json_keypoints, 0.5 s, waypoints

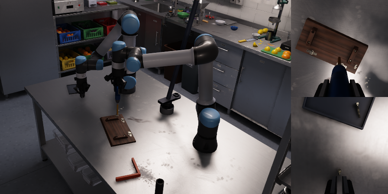R 415 -484 796, 0 0 -100, -100 -2 0, 8. L 389 -50 1033, 1 0 -100, 11 -99 1, 32. Camera 1267 1269 1892, -56 -67 -50, -79 62 5
{"right": {"points": [414.5, -483.5, 916.1, 428.8, -483.7, 796.2, 400.8, -484.3, 796.1]}, "left": {"points": [387.7, -49.0, 1152.7, 391.9, -75.5, 1032.9, 386.1, -23.5, 1032.6]}}

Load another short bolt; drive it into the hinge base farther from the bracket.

{"right": {"points": [414.9, -483.7, 912.4, 429.3, -483.8, 792.4, 400.3, -484.4, 792.5]}, "left": {"points": [388.0, -49.9, 1153.0, 391.3, -71.3, 1033.1, 386.9, -28.9, 1033.0]}}
